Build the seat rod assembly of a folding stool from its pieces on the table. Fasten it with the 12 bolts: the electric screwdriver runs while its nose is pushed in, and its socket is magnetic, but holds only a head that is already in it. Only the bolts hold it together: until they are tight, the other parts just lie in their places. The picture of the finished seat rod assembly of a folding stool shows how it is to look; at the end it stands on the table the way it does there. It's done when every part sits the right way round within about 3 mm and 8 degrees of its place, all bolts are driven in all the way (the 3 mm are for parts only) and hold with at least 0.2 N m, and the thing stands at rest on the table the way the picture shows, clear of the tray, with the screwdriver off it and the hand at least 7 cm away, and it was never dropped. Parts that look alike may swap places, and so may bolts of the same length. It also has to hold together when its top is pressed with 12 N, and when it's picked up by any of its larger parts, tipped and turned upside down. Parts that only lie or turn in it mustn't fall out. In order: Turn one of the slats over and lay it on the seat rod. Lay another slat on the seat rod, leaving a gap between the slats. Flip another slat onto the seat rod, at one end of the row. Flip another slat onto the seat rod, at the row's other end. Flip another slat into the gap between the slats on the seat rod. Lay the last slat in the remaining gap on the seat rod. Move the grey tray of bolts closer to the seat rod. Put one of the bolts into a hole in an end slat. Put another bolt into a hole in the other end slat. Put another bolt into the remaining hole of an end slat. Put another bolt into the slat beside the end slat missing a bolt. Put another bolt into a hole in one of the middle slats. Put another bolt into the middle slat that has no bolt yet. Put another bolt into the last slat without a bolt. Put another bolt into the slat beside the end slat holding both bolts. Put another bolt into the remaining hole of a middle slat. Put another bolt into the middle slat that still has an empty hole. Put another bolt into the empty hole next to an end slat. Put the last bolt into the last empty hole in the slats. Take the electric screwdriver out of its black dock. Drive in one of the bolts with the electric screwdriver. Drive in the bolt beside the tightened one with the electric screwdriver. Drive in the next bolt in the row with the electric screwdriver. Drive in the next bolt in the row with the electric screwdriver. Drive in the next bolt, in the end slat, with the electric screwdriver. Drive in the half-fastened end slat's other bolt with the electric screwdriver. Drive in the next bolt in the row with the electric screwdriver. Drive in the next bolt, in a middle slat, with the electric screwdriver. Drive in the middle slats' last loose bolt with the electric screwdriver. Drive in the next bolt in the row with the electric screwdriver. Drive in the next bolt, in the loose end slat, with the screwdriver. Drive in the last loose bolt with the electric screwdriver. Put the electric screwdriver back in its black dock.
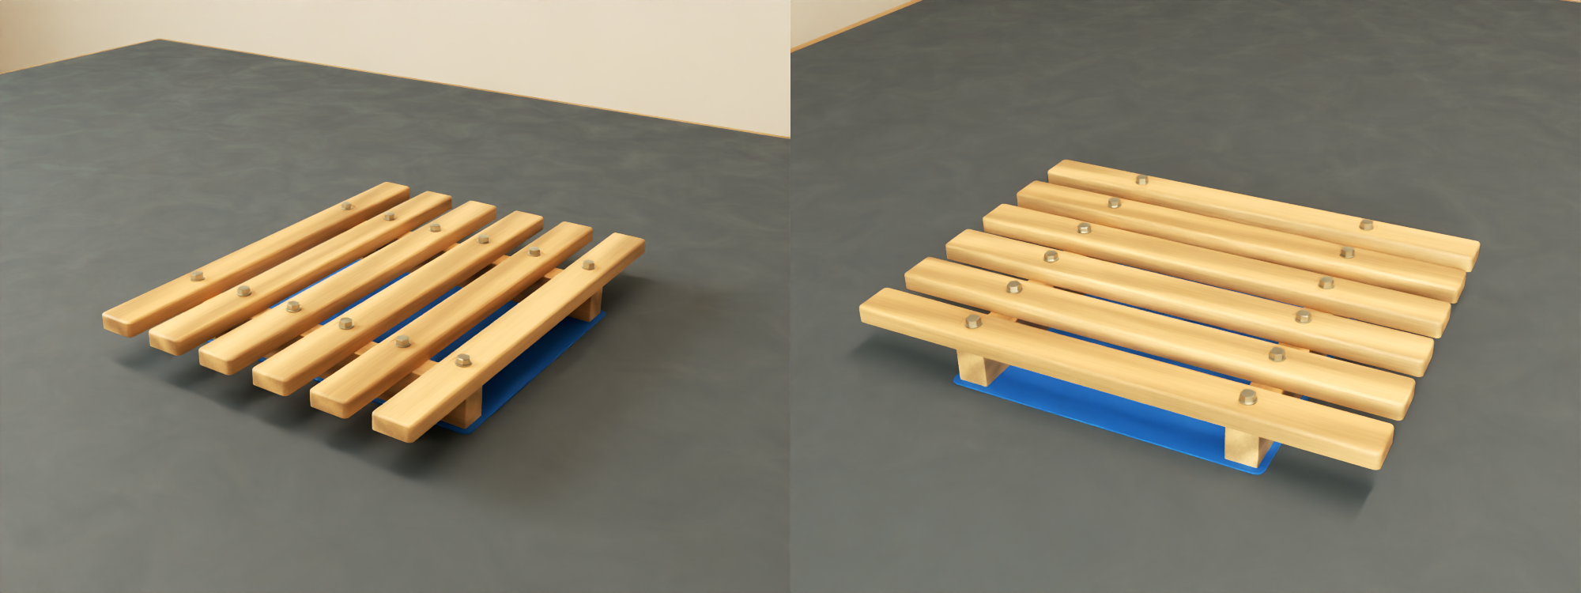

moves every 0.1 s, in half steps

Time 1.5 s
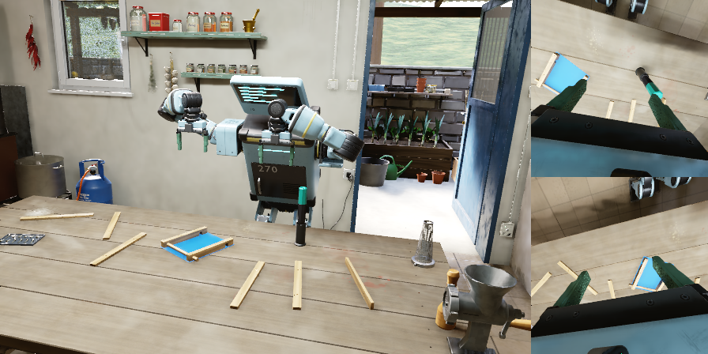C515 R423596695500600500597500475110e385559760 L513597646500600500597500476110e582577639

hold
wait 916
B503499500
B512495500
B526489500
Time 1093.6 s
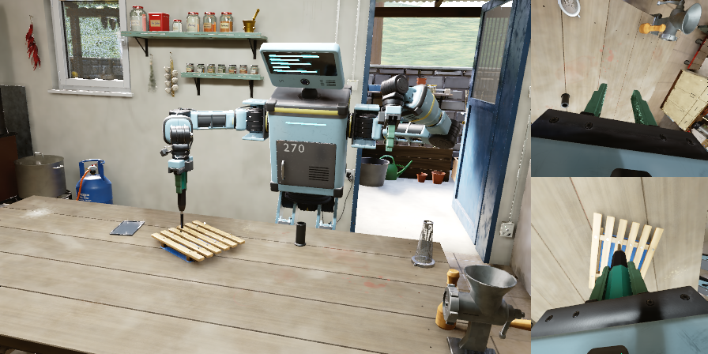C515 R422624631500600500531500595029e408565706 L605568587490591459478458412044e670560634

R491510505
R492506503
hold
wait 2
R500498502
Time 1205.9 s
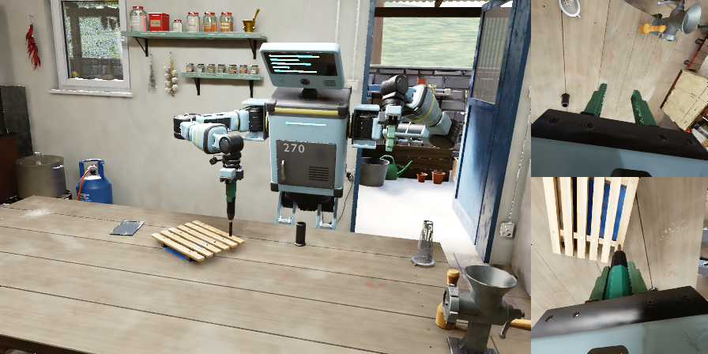C515 R471629626500600500531500595029e417568682 L605568587490591459478458412044e670560634

hold
hold
hold
hold
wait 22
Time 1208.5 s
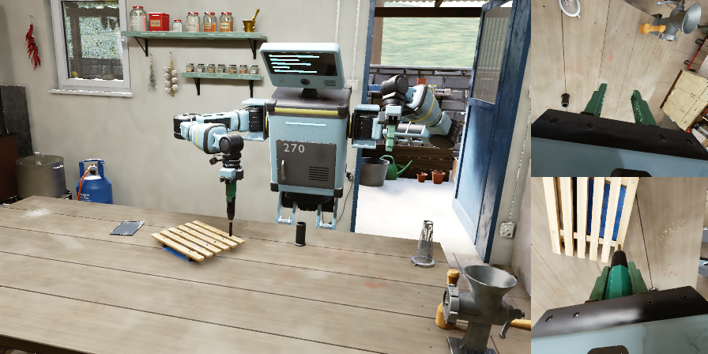C515 R471629626500600500531500595030e417568682 L605568587490591459478458412044e670560634

hold
hold
hold
hold
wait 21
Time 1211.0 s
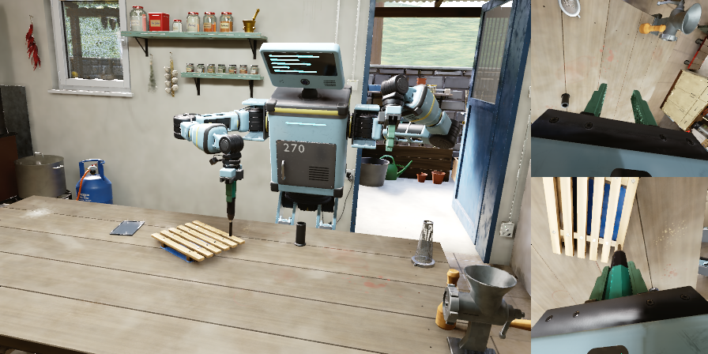C515 R471629626500600500531500595030e417568682 L605568587490591459478458412044e670560634

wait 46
R500506500
R500502500
R500496500
R500490500
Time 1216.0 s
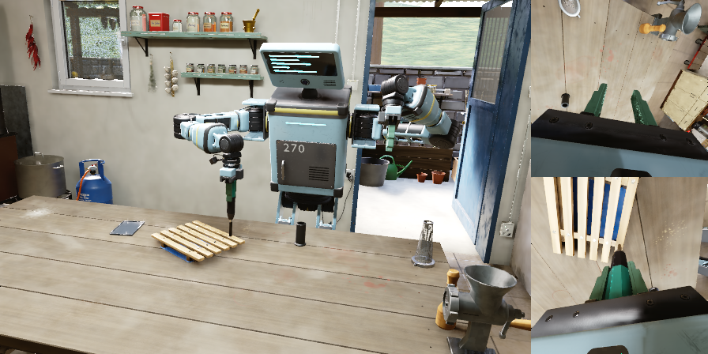C515 R471628626500600500531500595030e417567682 L605568587490591459478458412044e670560634

R502482500
R506470499
R518466499
R533466501
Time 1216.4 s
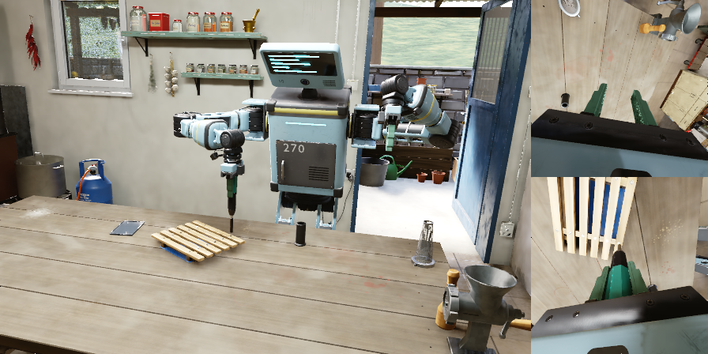C515 R472624626500600500531500595030e418566681 L605568587490591459478458412044e670560634

R547466503
R561466503
R576466505e535478452
R586466505
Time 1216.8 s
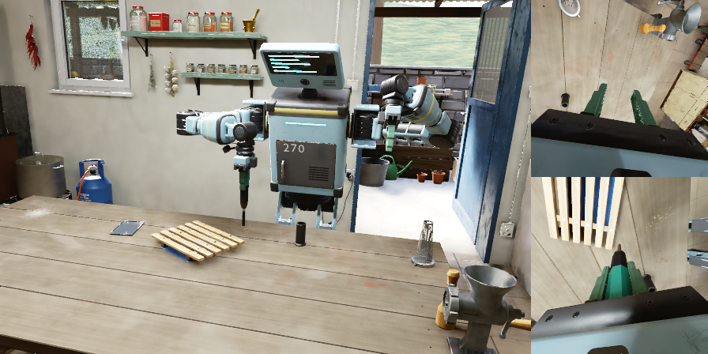C515 R485616627500600500531500595030e423562673 L605568587490591459478458412044e670560634

R578476505502498500500e544448455
R549486503e539398476
R529488502e535384493
R521490503e536406497
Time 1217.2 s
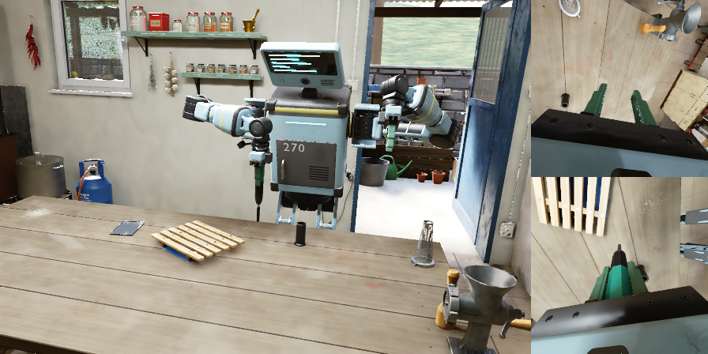C515 R498613628500600501530499595030e433544666 L605568587490591459478458412044e670560634

R522490501498502500500e536426497
R524492500e538442494 Le497504496
R528488500e542444494
R547486503e565430490 Le497504496
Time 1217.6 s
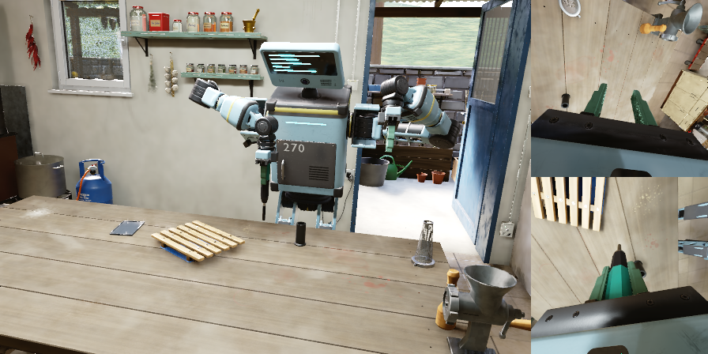C515 R504612628499600501531499595030e441530665 L605569587490591460478459412044e670560634

R573476501e598410491
R588486507e613424487 Le497506496
R594478504e614434493
R592482505e609450496
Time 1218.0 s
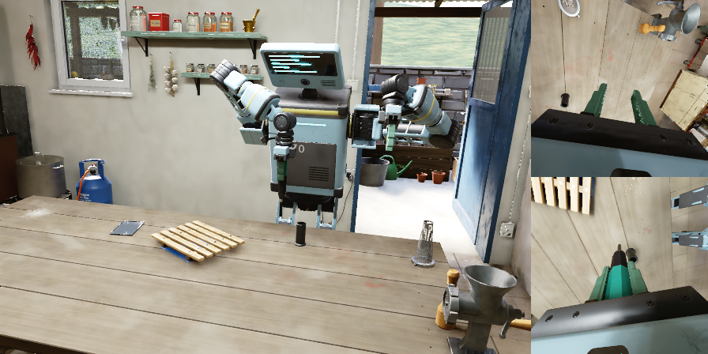C515 R522607629499600500531500595030e465513663 L605567587489591459478458412044e670560634

R588496507e598472493
R580496504e585482498
R569502504e574492497
R553506502e556498498
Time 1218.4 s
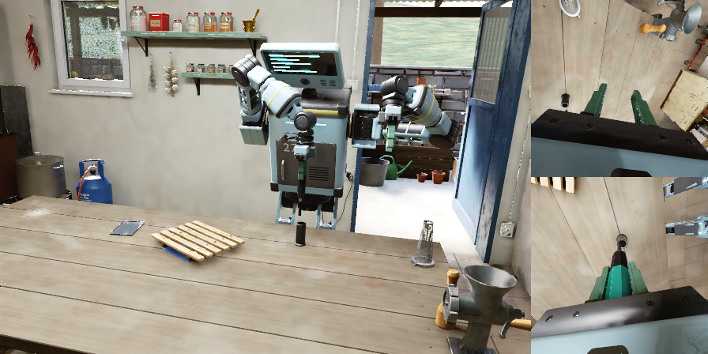C515 R540607630499600500531500595030e484509662 L605568587490591460478458412044e670560634

R538504500
R522504501
R510504499e514502500
R504502499
